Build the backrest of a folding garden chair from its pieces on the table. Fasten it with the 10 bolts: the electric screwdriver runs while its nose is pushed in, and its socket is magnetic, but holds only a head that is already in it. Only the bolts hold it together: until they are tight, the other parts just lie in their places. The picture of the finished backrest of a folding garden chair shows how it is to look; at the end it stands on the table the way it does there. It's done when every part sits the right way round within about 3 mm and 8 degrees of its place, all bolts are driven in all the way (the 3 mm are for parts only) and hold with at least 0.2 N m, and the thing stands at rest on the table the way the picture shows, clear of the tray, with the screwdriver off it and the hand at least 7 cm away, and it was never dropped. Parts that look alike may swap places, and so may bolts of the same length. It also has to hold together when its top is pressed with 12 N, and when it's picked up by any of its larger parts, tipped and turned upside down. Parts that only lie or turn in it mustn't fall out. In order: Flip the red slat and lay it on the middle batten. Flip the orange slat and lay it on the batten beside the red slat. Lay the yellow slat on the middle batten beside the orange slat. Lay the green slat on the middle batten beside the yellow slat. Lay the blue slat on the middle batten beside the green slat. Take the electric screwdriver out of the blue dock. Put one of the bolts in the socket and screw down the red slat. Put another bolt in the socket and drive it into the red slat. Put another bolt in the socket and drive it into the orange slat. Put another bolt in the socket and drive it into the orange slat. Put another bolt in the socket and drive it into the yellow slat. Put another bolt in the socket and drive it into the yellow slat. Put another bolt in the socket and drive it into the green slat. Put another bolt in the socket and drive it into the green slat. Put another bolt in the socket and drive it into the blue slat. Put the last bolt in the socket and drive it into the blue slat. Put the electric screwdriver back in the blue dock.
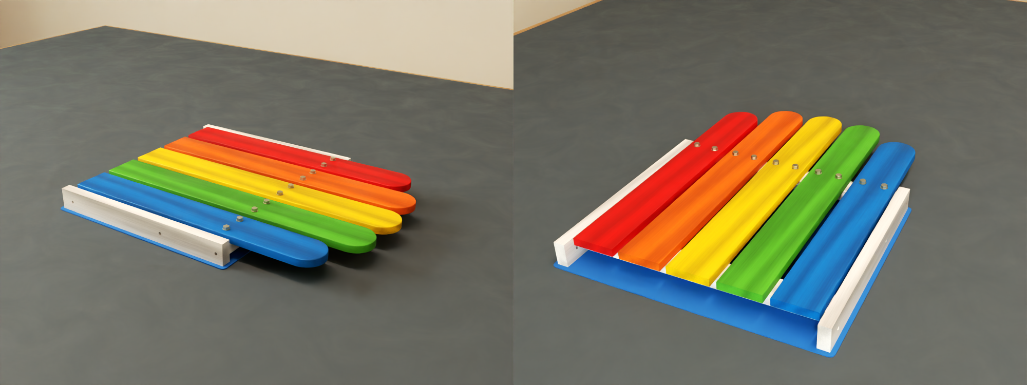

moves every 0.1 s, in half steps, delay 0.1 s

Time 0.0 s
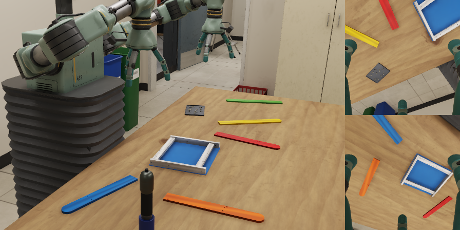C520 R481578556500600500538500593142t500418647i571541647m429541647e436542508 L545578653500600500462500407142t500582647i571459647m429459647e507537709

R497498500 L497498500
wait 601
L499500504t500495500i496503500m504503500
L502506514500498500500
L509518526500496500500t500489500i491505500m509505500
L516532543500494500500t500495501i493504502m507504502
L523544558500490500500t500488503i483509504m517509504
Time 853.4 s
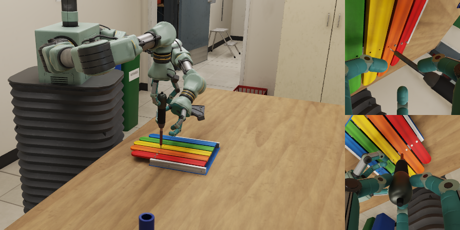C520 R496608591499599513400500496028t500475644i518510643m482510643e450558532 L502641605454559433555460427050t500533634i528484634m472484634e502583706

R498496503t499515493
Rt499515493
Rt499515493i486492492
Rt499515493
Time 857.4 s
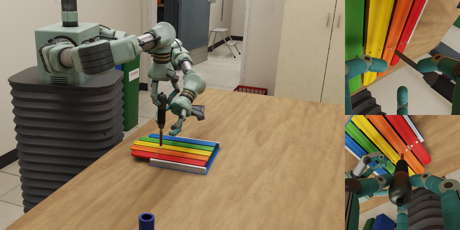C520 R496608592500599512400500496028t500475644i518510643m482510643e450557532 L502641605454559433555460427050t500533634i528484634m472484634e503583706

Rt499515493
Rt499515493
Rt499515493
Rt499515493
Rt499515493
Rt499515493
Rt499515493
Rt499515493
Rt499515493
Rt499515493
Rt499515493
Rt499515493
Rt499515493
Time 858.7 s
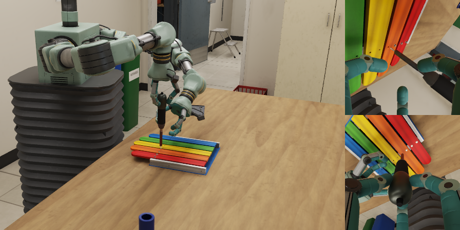C520 R496608592500599512400500496028t500475644i518510643m482510643e450557532 L502641605454559433555460427050t500533634i528484634m472484634e503583706

Rt499515493
Rt499515493
Rt499515493
Rt499515493
Rt499515493
Rt499515493
Rt499515493
Rt499515493
Rt499515493
Rt499515493
Rt499515493
Rt499515493
Rt499515493
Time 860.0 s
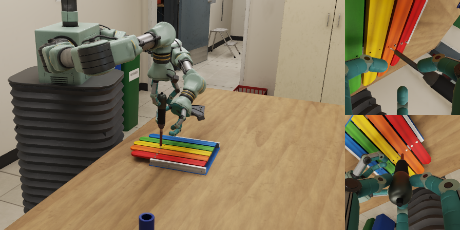C520 R496608592500599512400500496028t500475644i518510643m482510643e450557532 L502641605454559433555460427050t500533634i528484634m472484634e503583706

Rt499515493
Rt499515493
Rt499515493
Rt499515493
Rt499515493
Rt499515493
Rt499515493
Rt499515493
Rt499515493
Rt499515493
Rt499515493
Rt499515493
Rt499515493
Rt499515493
Rt499515493
Rt499515493
Rt499515493
Rt499515493
R498496503t499515493
R499498504t499515493
R500502507t499515493
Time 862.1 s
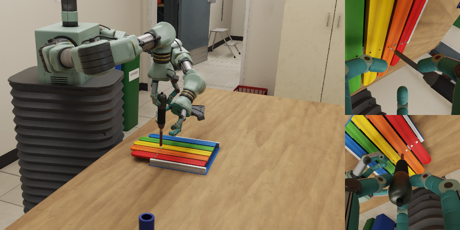C520 R496609592500599512400500496028t500475644i518510643m482510643e450558532 L502641605454559433555460427050t500533634i528484634m472484634e503583706

R500504507t499515493
R498502506t499515493
R498500503t499515493
R496498502t499515493
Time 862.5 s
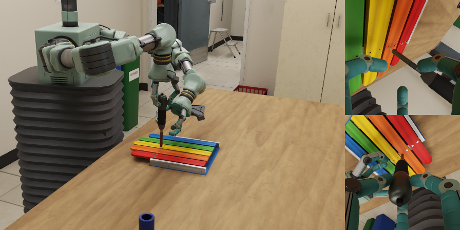C520 R496610592500599512400500496028t500475644i518510643m482510643e451558532 L502641605454559433555460427050t500533634i528484634m472484634e503583706

Rt499515493
Rt499515493
Rt499515493
Rt499515493
Rt499515493
Rt499515493
Rt499515493
Rt499515493
Rt499515493
Rt499515493
Rt499515493
Rt499515493
Rt499515493
Rt499515493
Rt499515493
Rt499515493
Rt499515493
Rt499515493
Rt499515493
Rt499515493
Rt499515493
Rt499515493
Rt499515493
Rt499515493
Rt499515493
Rt499515493
Rt499515493
Rt499515493
Rt499515493
R499496502t499515493
R498498499t499515493
R498498496t499515493
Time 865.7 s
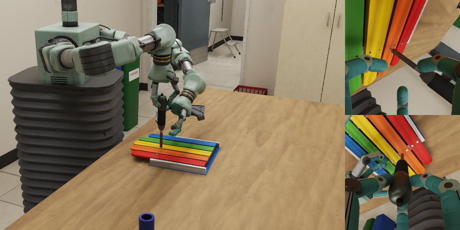C520 R496610592500599512400500496028t500475644i518510643m482510643e450558532 L502641605454559433555460427050t500533634i528484634m472484634e503583706

R496500495t499515493
R497498493t499515493
R497500493t499515493
R499498492t499515493
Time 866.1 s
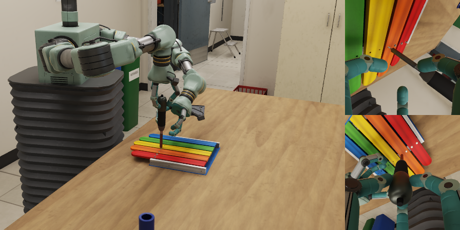C520 R496611591500599512400500496028t500475644i518510643m482510643e449559531 L502641605454559433555460427050t500533634i528484634m472484634e503583706

R497500493t499515493
R497500493t499515493
R499500494t499515493
Rt499515493
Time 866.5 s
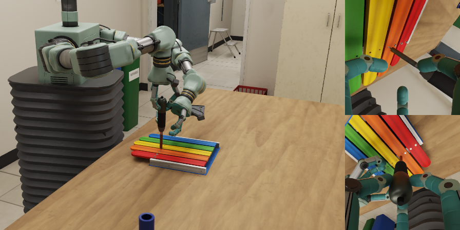C520 R496612589500599513400500496028t500475644i518510643m482510643e448559530 L502641605454559433555460427050t500533634i528484634m472484634e503583706

R498498503t499515494
R496498512496500499500t499515494
R496498519493500500500t499515494
R496496527491500499500t499515493
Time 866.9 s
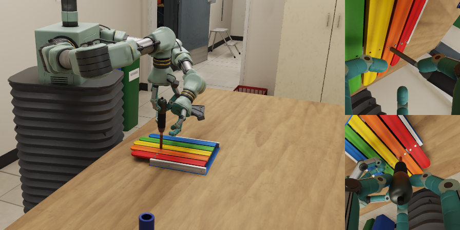C520 R496612590500599512400500496028t500475645i518510643m482510643e450559531 L502641605454559433555460427050t500533634i528484634m472484634e503583706

R496498529491500499500t499515493i486493493m516487490
R495498531491500499500t499515493
R496498529490500500500t499515493
R496498527492500501500t499515493
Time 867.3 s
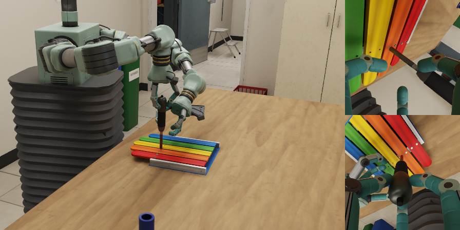C520 R495612594501600506400501496028t500475644i518510643m482510643e454557535 L502641605454559433555460427050t500533634i528484634m472484634e503583706

R497498522493500500500t499515493
R497498515t499515493
Rt499515493
Rt499515493
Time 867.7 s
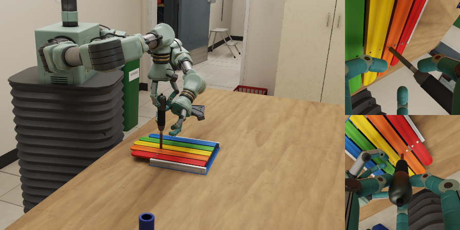C520 R495612597501600502400501496028t500475644i518510643m482510643e457556537 L502641605454559433555460427050t500533634i528484634m472484634e502583706

Rt499515493
Rt499515493
Rt499515493
Rt499515493
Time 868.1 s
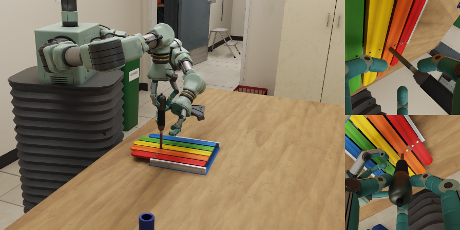C520 R495612597501600502400501496028t500475644i518510643m482510643e457556537 L502641605454559433555460427050t500533634i528484634m472484634e502583706

Rt499515493e509524501
Rt499515493
Rt499515493i487492493
Rt499515493
Rt499515493
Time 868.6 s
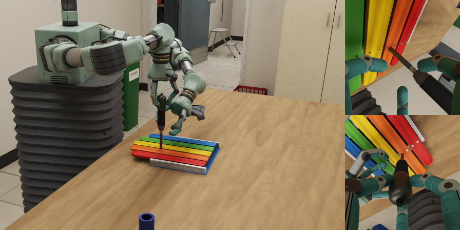C520 R495612597501600502400501496028t500475644i518510643m482510643e457559537 L502641605454559433555460427050t500533634i528484634m472484634e502583706

Rt499515493
Rt499515493
Rt499515493
Rt499515493
Rt499515493
Rt499515493m517488489
Rt499515493
Rt499515493
Rt499515493
Rt499515493
Rt499515493
Rt499515493
Rt499515493
Rt499515493
Rt499515493
Rt499515493
Rt499515493
Rt499515493
Rt499515493
R499498502499500502500t499515493 L496492499
R500498503496500502500t499515493 L492486497
R499500504t499515493 L487478491
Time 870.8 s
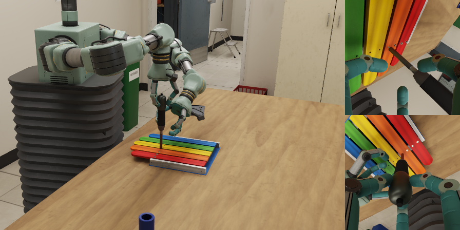C520 R495612597500600502400500496028t500475644i518510643m482510643e458559537 L502641605454559433555460427050t500533634i528484634m472484634e502582705

R499504504496500502500t499515493 L485472487
R498508503t499515493 L482468484
R497512500497500500500t499515493 L482468484
R497512500t499515493 L482472484
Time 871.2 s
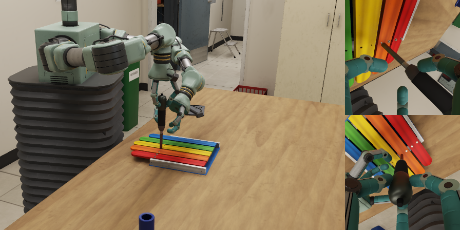C520 R496612597499600500400499496028t500475644i518510643m482510643e459559538 L499637602454559433555459427050t500533634i528484634m472484634e503579704

R497510500t499515494 L483478483
R496508502t499515494 L484486484
Rt499515493m516488490 L489494485
Rt499515493 L493498490
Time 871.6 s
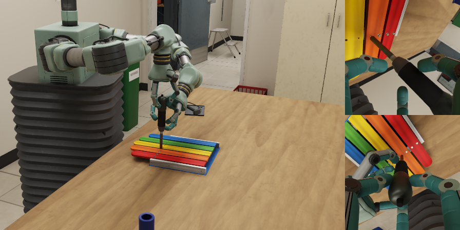C520 R496613597500600499400500496028t500475644i518509643m482510643e459559538 L496633599454559433555460427050t500533634i528484634m472484634e502577702

R497508500t499515493 L493498495
hold
Rt499515494 L496498502
Rt499515494
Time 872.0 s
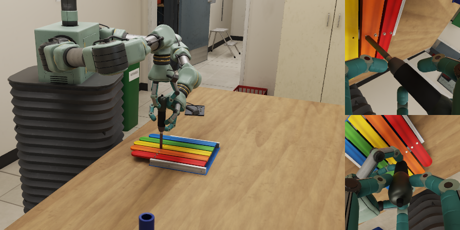C520 R496613597500600499400500496028t500475644i518509643m482510642e459559538 L496633598454559433555460427050t500533634i528484634m472484634e502577701

Rt499515494 Lt500496499i497501499m503501499
Rt499515494 Lt500495499i496502499m504502499
Rt499515494
Rt499515494m515487491 Lt500498499i497502499m503502499
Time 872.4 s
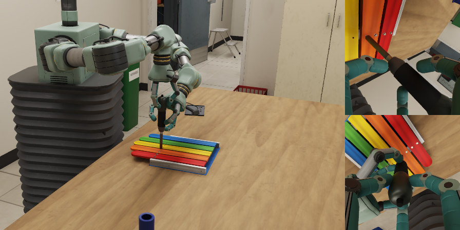C520 R496613597500600499400500496028t500475644i518509643m482510643e459559538 L496634598454559433555459427043t500529633i526485633m474485633e502577701

Rt499515494 Li498501500
Rt499515493i486493493 Lt500499500
Rt499515493 Lt500495500i497502500m503502500
Rt499515493 Li496503500m504502500
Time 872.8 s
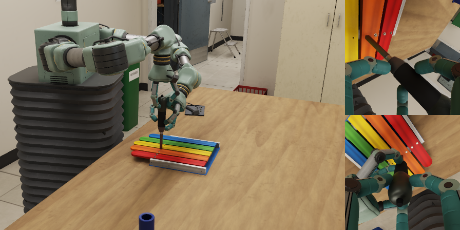C520 R496613597500600499400500496028t500475644i518509643m482510643e459559538 L496634598454559433555460427039t500528633i524486633m476486632e502577701

Rt499515494 Lt500500499i496503500
R497506500t499515494 Lt500500499i499501499m500501500
Rt499515494 Lt500495497i493505496m505503497
Lt500489494i487508491m512507492
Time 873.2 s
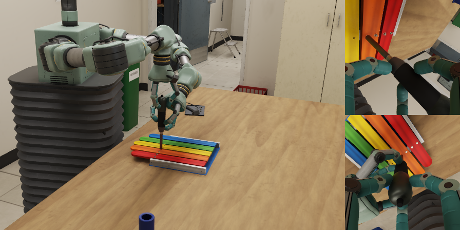C520 R496613597500600499400500496028t500475644i518510643m482510643e459559538 L496634598454559433555460427035t500527633i522487633m479488632e502577701

Lt500486492i482511487m516509488
Rt499515494 Lt500487493m514508491
Rt499515494
Rt499515494 Li483510488
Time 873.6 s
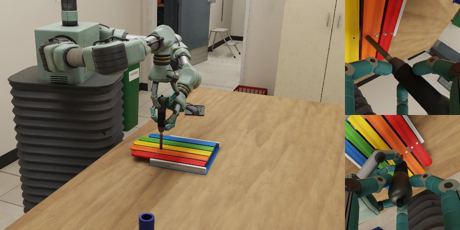C520 R496613597500600499400500496028t500475644i518510643m482510643e459559538 L496634598454559434555460427032t500525632i521487632m481489631e502577701

Rt499515494 Li484510490m513508491
R497508500m516488490 Lt500489494i485509491
hold
Rt499515494 Lt500490494i486508492m512508491
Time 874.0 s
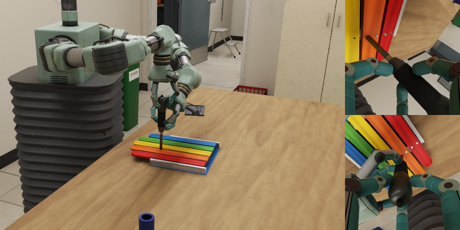C520 R496613597500600499400500496028t500475644i518510643m482510643e459559538 L496634598454559434555460427031t500524632i521488631m481489631e502577701

Rt499515494 Lm512508492
R496508502t499515494 L497496500i487508493m511508492
Rt499515494i487491494
Rt499515494 L497498500
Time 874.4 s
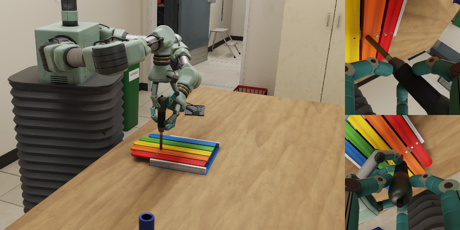C520 R496614597500600499400500496028t500475644i518510643m482510643e459559538 L496634598454559434555460426031t500524632i521488631m481489631e502577701

Rt499515494 Lt500491495
Rt499515494i487492493
Rt499515494m516488491
Rt499515494 Li488507493
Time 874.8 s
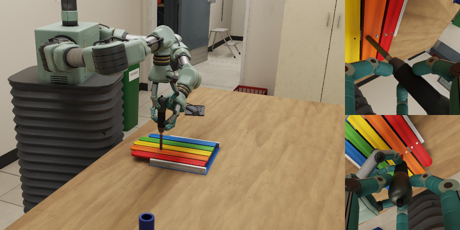C520 R495614597500600499400500496028t500475644i518510643m482510643e459559538 L496634598454559434555460426031t500524632i521488631m481489631e502577701

Rt499515494 L497498500
R497508500t499515494
Rt499515494 Li488507494
Rt499515493i484495493 Li493505497m511509491
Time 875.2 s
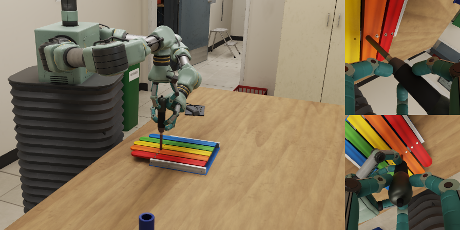C520 R495614598500600499400500496028t500475644i521507643m486513642e459559538 L496634598455559433555460427028t500524632i516490628m480489632e502577701

Ri482495493m511484492 Li496503500
Li497502501m510509492
Rt499515494 Lt500492496i497501502m509509492
Rt499515494m512484491 Lt500493496i498500502m508509492
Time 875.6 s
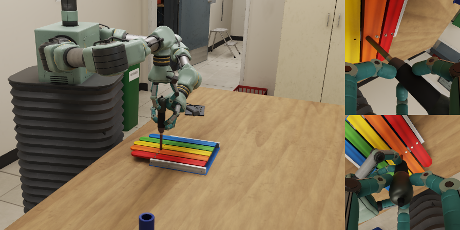C520 R495614597500600499400500496028t500475644i520509643m484512643e459559538 L496634598454559434555460427027t500524632i516491628m481488632e502577701

Ri483494493 L494498501
R499508502 Li499499503m507509493
hold
Rm512484491 Lt500494496i500498503m506510493
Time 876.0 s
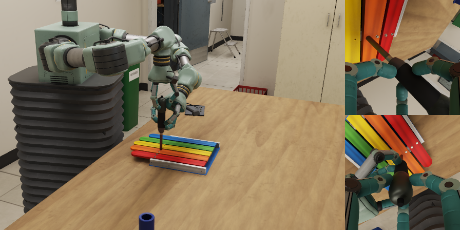C520 R495614597500600499400500496028t500475644i519509643m484511643e459559538 L496634598455559434554459427028t500524633i517491629m481488632e502577701

L493498500
Ri484495493 L493500500i500497504
hold
hold
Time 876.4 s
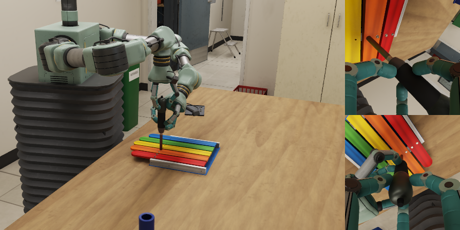C520 R495614598500600499400500496028t500475644i519510643m484511643e459560538 L496635598455559434554459427028t500525632i517492629m481488632e502577701

Lt500493495
Ri483495493
Rm512483491
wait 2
Rm511483491
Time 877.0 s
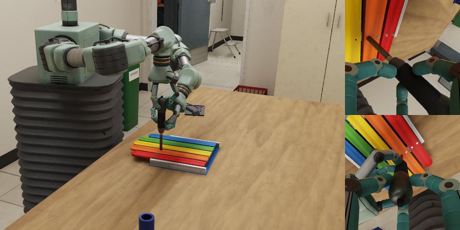C520 R495614598500600499400500496028t500475644i519510643m483511643e459560538 L496635598455559434554459427028t500525632i517492629m481488632e502577701

hold
Lt500492495
hold
hold
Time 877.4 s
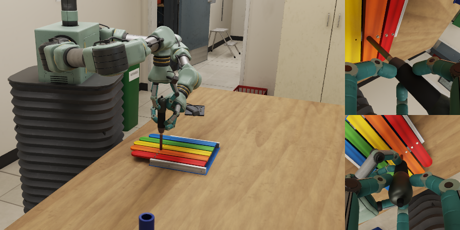C520 R495614598500600499400500496028t500475644i519510643m483511643e459560538 L496635598455559434554459426028t500525632i517492629m481488632e502577701

Lt500493496i500497503m507507494
L494498501t500497498i500499501m502504497
R497506500 Lt500501500i501500500m499500500
L496502502t500502500i501499500m498499500
R497504500 L496506502t500500499i500499501m499500501
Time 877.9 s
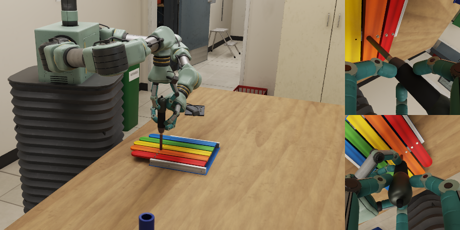C520 R495614597500600499400500496028t500475644i516511643m480509643e459560538 L496635598454559434554459427030t500526633i518492628m481487631e502578701

Ri487493493 L497514500t500501500i501498501m498500501
R498502503i488492493m516486490 L496522499t500502500i502498501m498499500
L494530498t500510503i513491508m489494505
R499500502m517487490 L493532495t500512509i520487518m482490515
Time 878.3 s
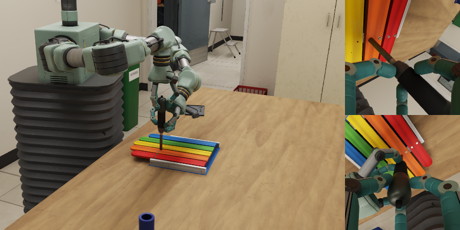C520 R495614598500600500400500496028t500475644i515511642m479508643e459559538 L495638598454559433555460427037t500530633i521489630m477486633e502580700

L495532497t500521513i520487515m481490513
R497500500i489491493m517488490 L494528498t500525511i520488509m480489508
Rt499516493 L496522499i516490503m485492502
R496500502t499516493i490491494 L497514500t500511501m489494501
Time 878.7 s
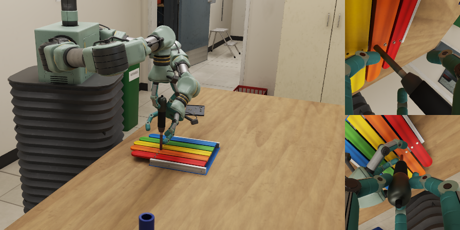C520 R496614597500600500400500496028t500475644i515511642m479508643e459559538 L495644597454559433555460427093t500557647i546474646m454473646e501585699

R496496502t499516493m517489491
R496492502t499516493 Lt500501499
R497488500t499516493 Li502499500
R497482500t499516493i489491493m517488490 Lt500495500i498501500m502501500
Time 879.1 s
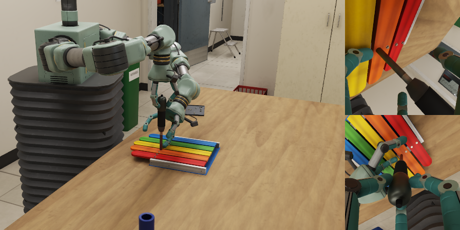C520 R495613597500600499400500496028t500475644i516510643m480509643e459559538 L495645597454559433555460427102t500560647i550471647m448470647e501585699

R493472500t499516493 L501494506t500493500i496503500m504502500
R490462500t499516493i489490493m518489490 L501488508t500492500i494504500m506504500
R488466499t499516493 L507482517t500490500i490506500m510506500
R490472500t499516493 L513482526i490506497m510506500
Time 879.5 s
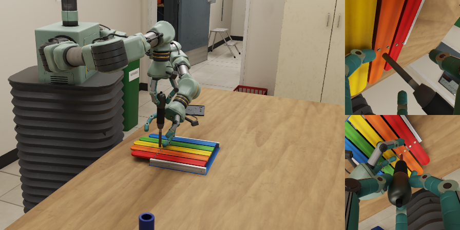C520 R494608597500600499400500496028t500475644i517510643m481509643e458556538 L496644598454559433555460427087t500551647i544475647m454473647e502584700

R493482500t499516493 L522486535t500494500i490506494m510506497
Rt499516493 L522488538t500491494i490506489m510506491
Rt499516493 L520490534t500489490i495503494m511506488
Rt499516493 L515490528t500489488i496502494m504502494
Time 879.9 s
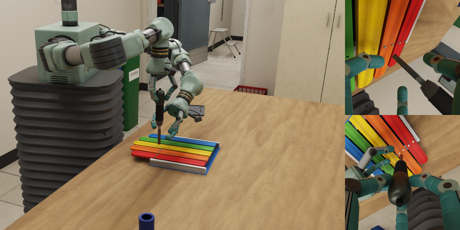C520 R494607597499600499400499496028t500474644i517509643m481510643e457555538 L500642604454559433555459427058t500539641i531482637m468482639e502583705

Rt499516493 Lt500495494i498501496m503502495
Rt499516493 L501494508
Rt499516493
Rt499516493 Lt500499499
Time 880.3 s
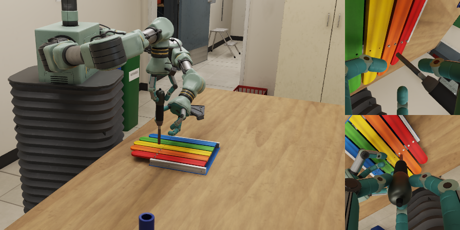C520 R494607596499600499400499496028t500474644i517509643m481510643e457555538 L501641605454559433555459427051t500534635i529483634m471484634e503583707

Rt499516493 Lt500499502i497502499m503502498
Rt499516493 Lt500497501i493504498m507504497
Rt499516493 Lt500501501i500500501m500499500
Rt499516493 Lt500500497i502499501m498498501
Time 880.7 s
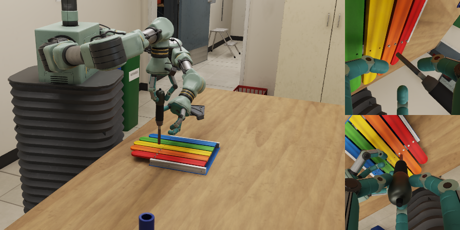C520 R494607596499600499400499496028t500474644i517509643m481510643e457555538 L501641605454559433555460427044t500532636i525485633m475486632e502583707

Rt499516493
Rt499516493 Lt500500498m498499501
Rt499516493
Rt499516493
Rt499516493m517489490
Rt499516493
